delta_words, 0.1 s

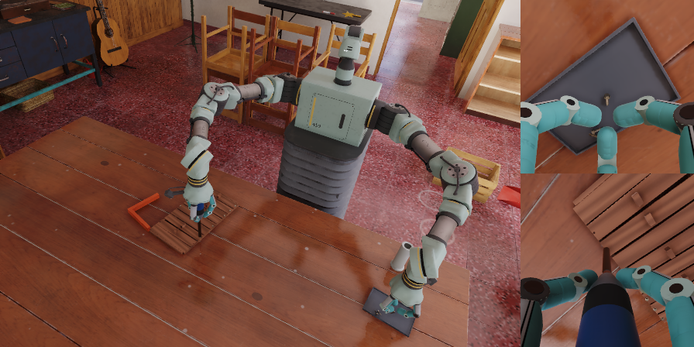R -138 864 804, -1 100 1, 20 -1 98, 21, tips 0 -19 146, 17 8 146, -17 8 146. L 490 965 551, -1 100 0, 76 0 -66, 14, tips 0 15 132, 13 -7 133, -13 -8 132. Base. Camera 997, 5 64 77, 100 -8 0

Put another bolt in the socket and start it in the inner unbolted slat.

R right 1 away 1 close 15t499519490i470485479m529486480 L right 0 open 1t500501500i499500500m500500500 B500500500
